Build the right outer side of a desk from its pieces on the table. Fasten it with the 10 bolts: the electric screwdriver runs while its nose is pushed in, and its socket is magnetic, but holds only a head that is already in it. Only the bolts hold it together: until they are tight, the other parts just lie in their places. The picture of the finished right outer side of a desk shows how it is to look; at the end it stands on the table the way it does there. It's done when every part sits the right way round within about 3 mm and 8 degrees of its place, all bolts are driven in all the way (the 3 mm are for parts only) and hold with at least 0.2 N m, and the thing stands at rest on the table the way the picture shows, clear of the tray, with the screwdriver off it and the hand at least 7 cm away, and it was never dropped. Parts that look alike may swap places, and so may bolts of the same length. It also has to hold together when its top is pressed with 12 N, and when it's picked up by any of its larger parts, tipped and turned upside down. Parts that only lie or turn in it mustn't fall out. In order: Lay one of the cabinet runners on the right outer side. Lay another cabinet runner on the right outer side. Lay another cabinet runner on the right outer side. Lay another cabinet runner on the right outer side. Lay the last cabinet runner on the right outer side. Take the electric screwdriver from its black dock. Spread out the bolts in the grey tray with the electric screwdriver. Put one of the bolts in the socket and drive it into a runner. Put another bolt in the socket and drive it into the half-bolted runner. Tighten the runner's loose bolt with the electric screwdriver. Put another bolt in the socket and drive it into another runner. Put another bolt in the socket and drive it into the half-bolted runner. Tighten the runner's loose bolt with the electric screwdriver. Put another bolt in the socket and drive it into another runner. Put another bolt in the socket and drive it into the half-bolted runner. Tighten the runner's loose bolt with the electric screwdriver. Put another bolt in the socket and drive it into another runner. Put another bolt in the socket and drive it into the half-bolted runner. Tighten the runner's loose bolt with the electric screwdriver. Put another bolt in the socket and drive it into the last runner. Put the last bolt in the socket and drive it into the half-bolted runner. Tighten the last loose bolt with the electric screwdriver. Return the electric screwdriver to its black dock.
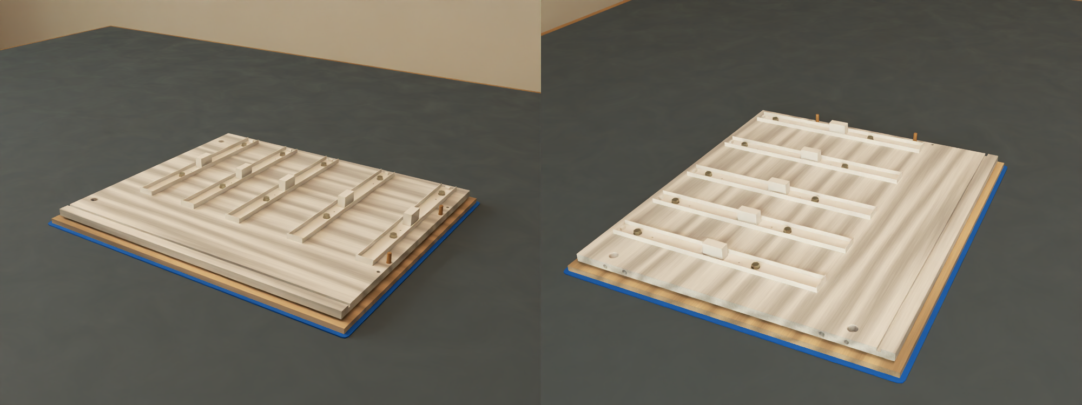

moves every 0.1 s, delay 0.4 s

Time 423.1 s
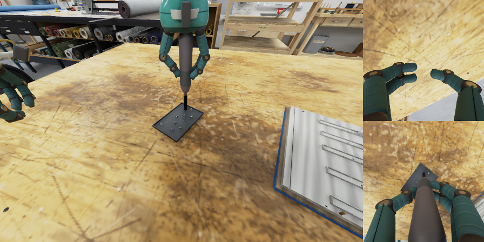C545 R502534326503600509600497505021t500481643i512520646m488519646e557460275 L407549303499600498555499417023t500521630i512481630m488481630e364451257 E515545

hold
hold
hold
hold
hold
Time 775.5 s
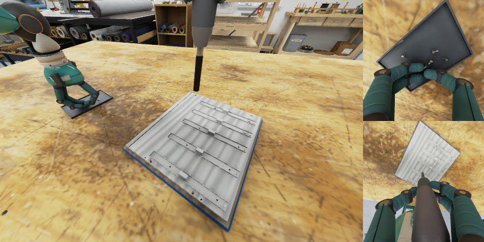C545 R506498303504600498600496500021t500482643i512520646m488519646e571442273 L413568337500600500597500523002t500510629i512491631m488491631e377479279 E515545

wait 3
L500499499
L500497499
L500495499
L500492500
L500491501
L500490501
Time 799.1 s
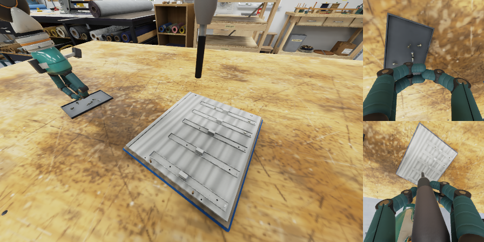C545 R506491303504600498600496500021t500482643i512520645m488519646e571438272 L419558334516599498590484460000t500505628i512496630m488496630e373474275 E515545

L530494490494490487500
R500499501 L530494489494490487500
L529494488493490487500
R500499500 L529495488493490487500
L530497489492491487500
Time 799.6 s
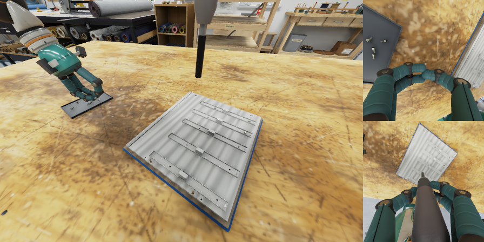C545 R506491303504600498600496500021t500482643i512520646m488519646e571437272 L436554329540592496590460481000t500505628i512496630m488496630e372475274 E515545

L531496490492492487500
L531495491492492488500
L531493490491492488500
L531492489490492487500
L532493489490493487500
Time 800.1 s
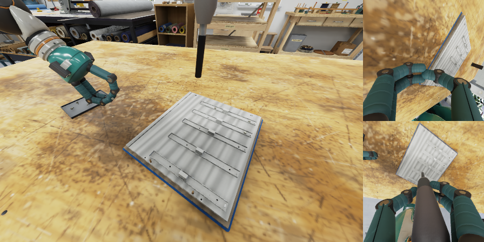C545 R506491303504600498600496500021t500482643i512520645m488519646e571437272 L452551323561579494579439503000t500505628i512496630m488496630e372479272 E515545

L532494490490493487500
L533495491490494487500
L533495492490494488500
L532494491489494488500
L531493490489495487500
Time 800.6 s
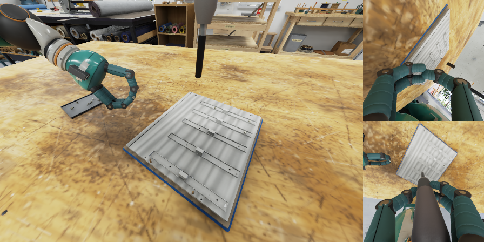C545 R506491303504600498600496500021t500482643i512520645m488519646e571437272 L470547318578562492561425525000t500505628i512496630m488496630e374487272 E515545

L530493490489496488500
L529493489488496488500
L528494490488496488500
R499499500 L527495490489497488500
L524496492492498491500e514518498
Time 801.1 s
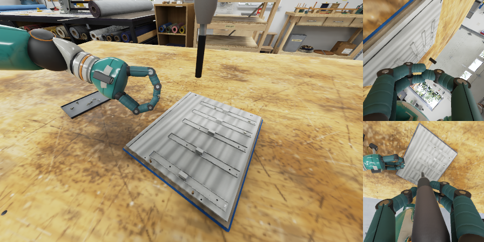C545 R506491303504600498600496500021t500482643i512520646m488519646e571437272 L487544313591540492539420546000t500505628i512496630m488496630e379499271 E515545

L520498494495499494500
L515499497497500497500
L510500498
L506500500
L503501500
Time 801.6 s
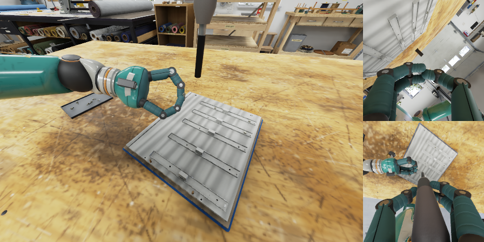C545 R506491303504600498600496500021t500482643i512520645m488519646e571437272 L502540308598519491520425564000t500505628i512496630m488497630e387511270 E515545

L501500500
hold
hold
L500500500
hold
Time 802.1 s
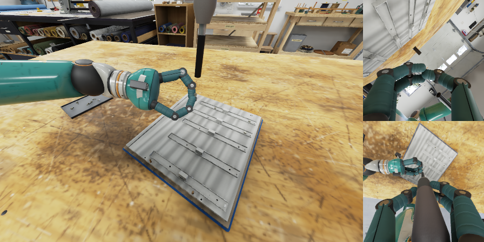C545 R506491303504600499600496500021t500482643i512520646m488519646e571437272 L507540307598516491518427566000t500505628i512496630m488497630e390514271 E515545

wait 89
Ri500478491
hold
hold
hold
R500500501500499500500
R501503503500497501500
R502508505499495501500
R503513508498492501500
R502515508498491501500
R501512506499493500500
R501509503
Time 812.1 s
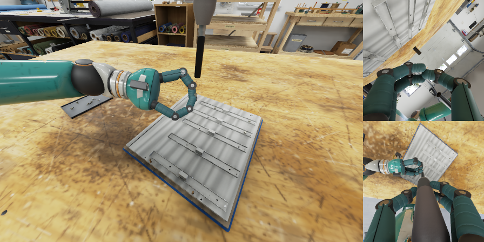C545 R506492304504600498600496502021t500482643i512520646m488519646e571438272 L508540307598516491518427565000t500505628i512496630m488497630e390514271 E515545

R501506501500499500500
R500504500
hold
hold
hold
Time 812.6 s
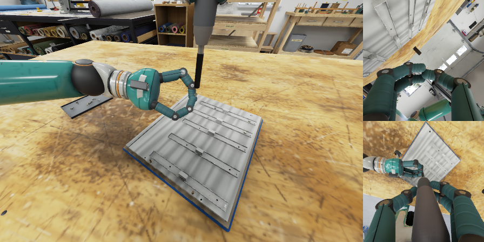C545 R507498307503600496599497514021t500482643i512520646m488519646e571443273 L508540307598516491518427565000t500505628i512496630m488497630e390514271 E515545

R500499499
hold
hold
hold
hold
hold
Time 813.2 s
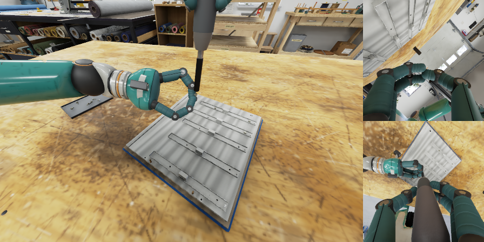C545 R507500307503600496599498514021t500482643i512520646m488519646e571444274 L508540307598516491518427565000t500505628i512496630m488497630e390514271 E515545

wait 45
R500501500
R500502500
R500502500
R500501500
R500501500
R499501500
R500501500
hold
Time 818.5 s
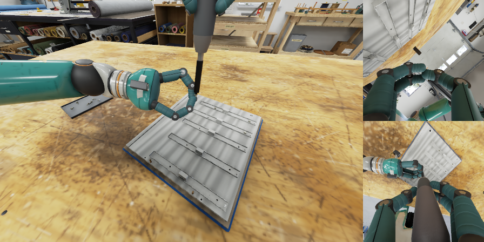C545 R507501307503600496599498514021t500482643i512520646m488519646e571444274 L508540307598516491518427565000t500505628i512496630m488497630e390514271 E515545

R500500499
hold
hold
hold
hold
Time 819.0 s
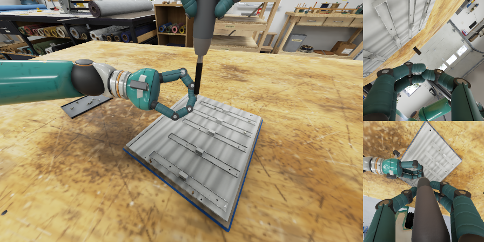C545 R507502307503600496599498514021t500482643i512520646m488519646e571445274 L508540307598516491518427565000t500505628i512496630m488496630e390514271 E515545

R500500501
hold
hold
hold
R500500499
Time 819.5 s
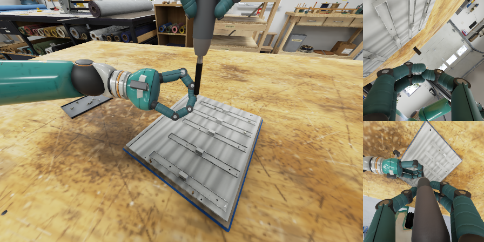C545 R507502307503600496599498514021t500482643i512520646m488519646e571445274 L508540307598516491518427565000t500505628i512496630m488496630e390514271 E515545

hold
R500500499
Lm500502499
R501500500
hold
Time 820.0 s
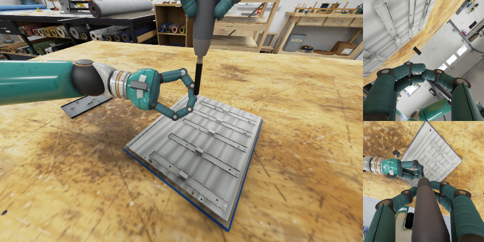C545 R507502307503600496599498514021t500482643i512520645m488519646e571445274 L508540307598516491518427565000t500505628i512496630m488496630e390514271 E515545

R500500500
hold
hold
R500497500
R500495500
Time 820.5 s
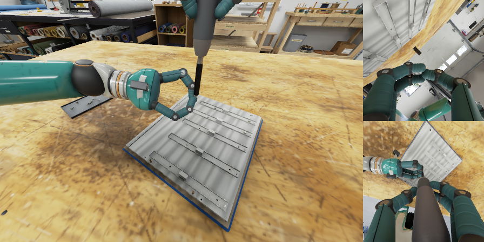C545 R507502307503600496599498514021t500482643i512520645m488519646e571445274 L508540307598516491518427565000t500505628i512496630m488496630e390514271 E515545

R500493500
R500491500
R501493500
hold
hold
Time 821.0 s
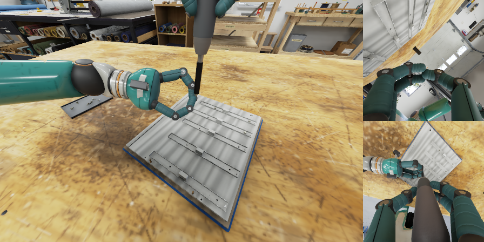C545 R507501307503600496599498514021t500482643i512520646m488519646e571444274 L508540307598516491518427565000t500505628i512496630m488497630e390514271 E515545

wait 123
R499501500
R499504500
R499505500
R499504500
hold
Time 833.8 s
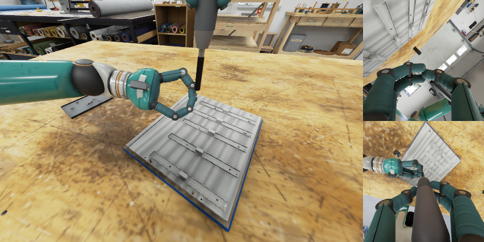C545 R507499307503600496599498514021t500482643i512520646m488519646e571443273 L508540307598516491518427565000t500505628i512496630m488497630e390514271 E515545

R499501499
R499500499500495500500
R500500500500488501500
R500499500500486501500
R500499499500488500500
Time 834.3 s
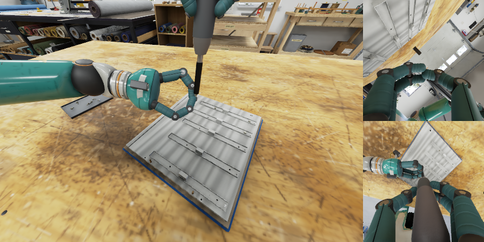C545 R507501307503600496599498514021t500482643i512520646m488519646e571445274 L508540307598516491518427565000t500505628i512496630m488497630e390514271 E515545

R500499499500493500500
R501500500500499500500
R502500501500505500500
R501500501500511500500
R500499501500515500500
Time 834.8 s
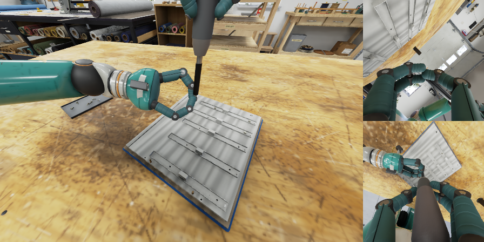C545 R507502307503600497595498531021t500482643i512520646m488519646e571445274 L508540307598516491518427565000t500505628i512496630m488497630e390514271 E515545

R499499501500518499500
R498499501500518499500
R498499500500516499500
R499499499500512500500
R500500499500507500500
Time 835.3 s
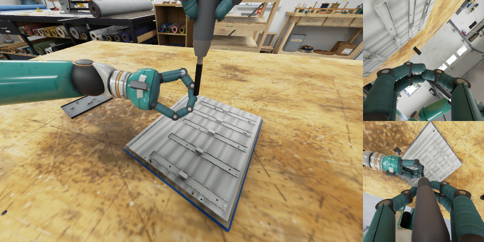C545 R507502307502600496598498520021t500482643i512520646m488519646e571445274 L508540307598516491518427565000t500505628i512496630m488497630e390514271 E515545

R501500500500501500500
R501499500500495500500
R501499500500489501500
R500499499500484501500
R500499499500487500500
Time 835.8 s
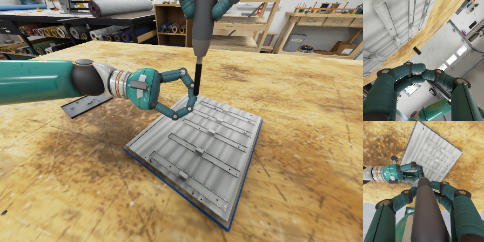C545 R507502307503600495600497495021t500482643i512520646m488519646e571445274 L508540307598516491518427565000t500505628i512496630m488497630e390514271 E515545

hold
R500497500
R500495500
R500493500
R501492500 Li500502499
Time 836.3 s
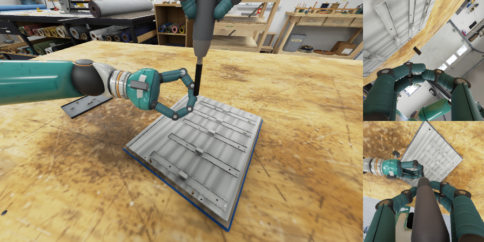C545 R507502307503600496599498513021t500482643i512520646m488519646e571445274 L508540307598516491518427565000t500505628i512496630m488497630e390514271 E515545

R501493500 Lt500498499
hold
hold
hold
hold
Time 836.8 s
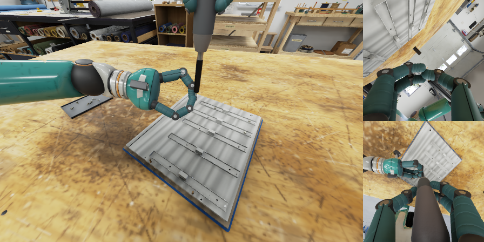C545 R507500307503600496599498514021t500482643i512520646m488519646e571444274 L508540307598516491518427565000t500505628i512496630m488498629e390514271 E515545

hold
hold
hold
hold
hold
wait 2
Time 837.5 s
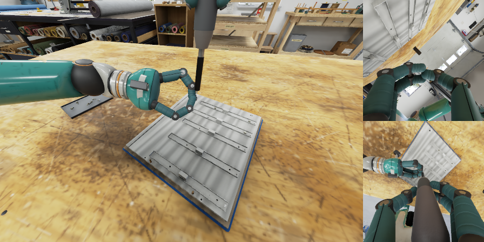C545 R507499307503600496599498514021t500482643i512520646m488519646e571444274 L508540307598516491518427565000t500505628i512496630m488498629e390514271 E515545

hold
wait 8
Ri500478490
hold
hold
hold
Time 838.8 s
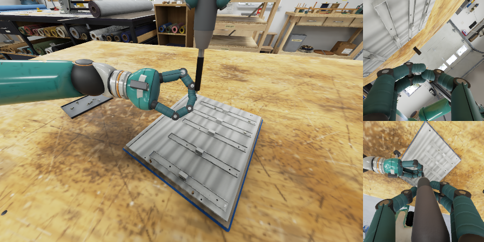C545 R507499307503600496599498514021t500482643i512520646m488519646e571444274 L508540307598516491518427565000t500505628i512496630m488498629e390514271 E515545

hold
hold
hold
hold
hold
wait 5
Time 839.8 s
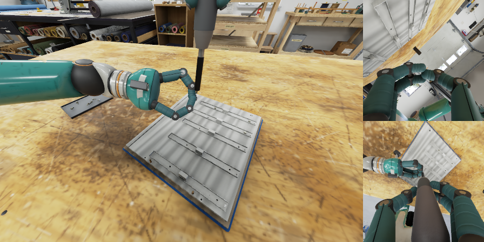C545 R507499307503600496599498514021t500482643i512520645m488519646e571444274 L508540307598516491518427565000t500505628i512496630m488498629e390514271 E515545

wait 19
R500498500 L499500500
R500496500 L496500500
R501496501 L491500501499499501500t500499500
R503499503 L483501503499499504500t500498499
R507508507501500500500 L473504507497499508500
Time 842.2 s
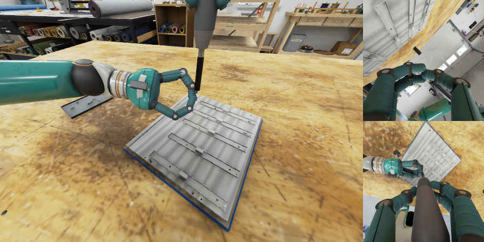C545 R507499307503600496599498514021t500482643i512520645m488519646e571444274 L508540307598516491518427565000t500505628i512496630m488498629e390514271 E515545

R514523513 L464506511495499514500t500498499
R519535517501500499500 L458508515493498518500t500499500
R521539519502500499500 L455508517493497520500t500499499
R519538518 L453508517493496521500
R514533514502500500500 L450507517494495522500m500501500
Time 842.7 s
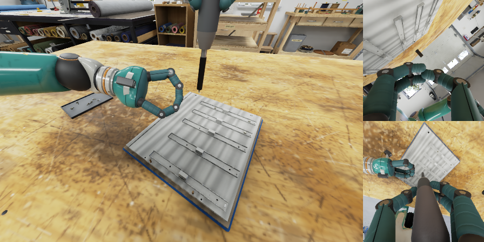C545 R509501309503600497599498514021t500482643i512520645m488519646e572444274 L498541309597524492523431568000t500504628i512496630m488498629e385509270 E515545

R508527508 L449507517494495522500
R503519504 L450507517494494522500t500502500i500499500m500497500
R501514502 L450508517495494522500t500505501i500495501m500493501
R500510501 L450509517495493522500t500506501i500494501m500492501
R500507501 L451509517496492521500t500505501
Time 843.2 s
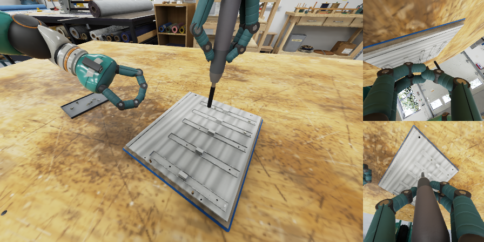C545 R518521318504600499599497514021t500482643i512520645m488519646e575455274 L472546318582557493540452578000t500505628i512496630m488498629e375486274 E515545

R500503501 L452507517497492521500i500497500
R500501501 L451507517497492522500
L451509518497491521500
L449512518498491521500t500501500i500499500m500499500e505492507
L450513517499491521500
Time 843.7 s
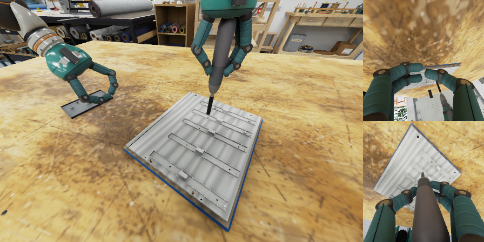C545 R519528319504600499599497514021t500482643i512520645m488519646e575460274 L445551327554584496543477587003t500511629i512491631m488490630e373471275 E515545

R501499500 L452511517501491521500
L455511515501491519500
R500499500 L465512512501493515500
L480513507501496510500
L492513503
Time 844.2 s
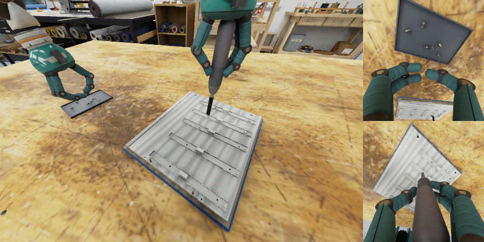C545 R519528320504600499599497514021t500482643i512520645m488519646e575460274 L417557336519598498533495594006t500512629i512489631m488489631e375466278 E515545

L497512500
L500509499500500501500
L500506500
L500503500
hold
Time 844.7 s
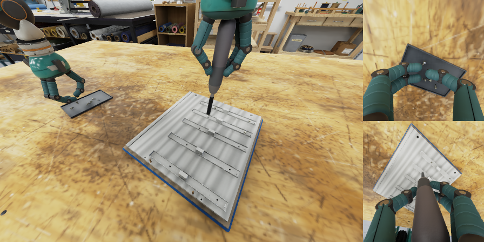C545 R519528320504600499599497514021t500482643i512520645m488519646e575460274 L404564341500600500525500597006t500512629i512489631m488489631e377468281 E515545

hold
hold
hold
hold
hold
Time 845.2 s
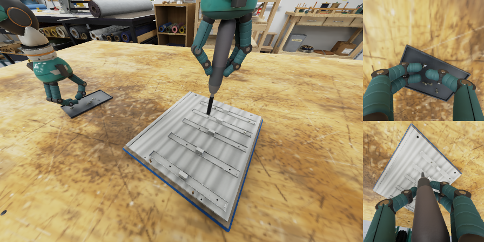C545 R519528320504600499599497514021t500482643i512520645m488519646e575460274 L404566340499600500525500597006t500512629i512489631m488489631e378470281 E515545

hold
hold
hold
hold
hold
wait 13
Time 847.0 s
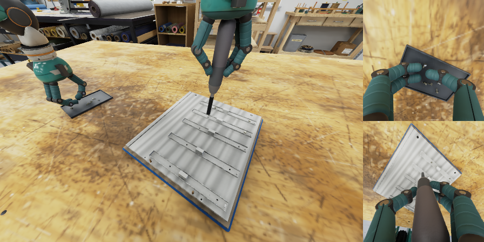C545 R519528320504600499599497514021t500482643i512520645m488519646e575460274 L404566340499600500525500597006t500512629i512489631m488489631e378470281 E515545

hold
hold
hold
hold
hold
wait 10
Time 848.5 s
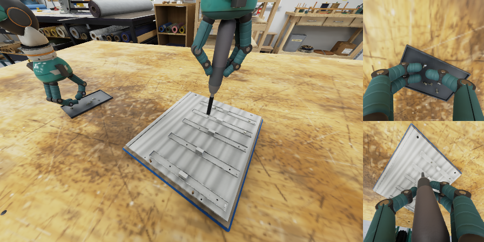C545 R519528320504600499599497514021t500482643i512520645m488519646e575460274 L404566340499600500525500597006t500512629i512489631m488489631e378470281 E515545

hold
hold
hold
hold
hold
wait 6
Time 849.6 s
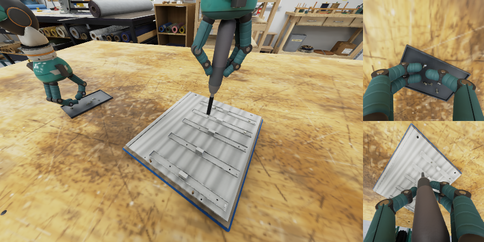C545 R519528320504600499599497514021t500482643i512520645m488519646e575460274 L404566340499600500525500597006t500512629i512489631m488489631e378470281 E515545

hold
hold
hold
hold
hold
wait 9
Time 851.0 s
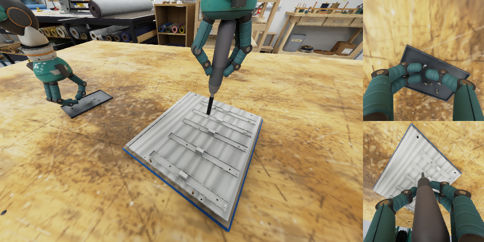C545 R519528320504600499599497514021t500482643i512520645m488519646e575460274 L404566340499600500525500597006t500512629i512489631m488489631e378470281 E515545

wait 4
R500500500
R501501500
R502501500
hold
R501500499
R500501499
hold
R500500500
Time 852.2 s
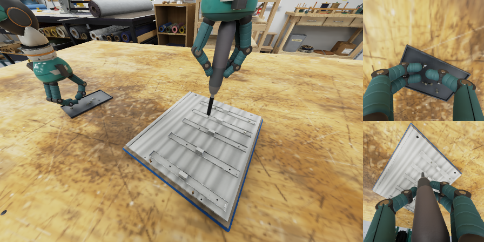C545 R519528320504600499599497514021t500482643i512520645m488519646e576460274 L404566340499600500525500597006t500512629i512489631m488489631e378470281 E515545

R500500500
hold
R500500499
R500500499
hold
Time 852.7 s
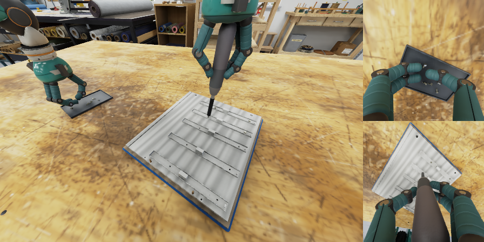C545 R520529319504600499599497514021t500482643i512520645m488519646e576460274 L404566340499600500525500597006t500512629i512489631m488489631e378470281 E515545

R501499500
hold
R500500501
hold
hold
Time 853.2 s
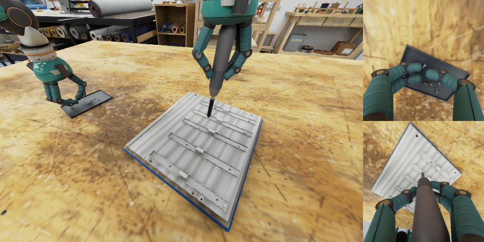C545 R520530319504600499599497514021t500482643i512520645m488519646e576461274 L404566340499600500525500597006t500512629i512489631m488489631e378470281 E515545

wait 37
R500500500
R499500500
R499500500
R499500500
R500501499
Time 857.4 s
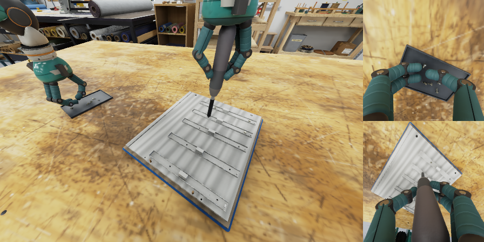C545 R520530320504600499599497514021t500482643i512520645m488519646e576461274 L404566340499600500525500597006t500512629i512489631m488489631e378470281 E515545

R500501499
hold
hold
hold
hold
hold
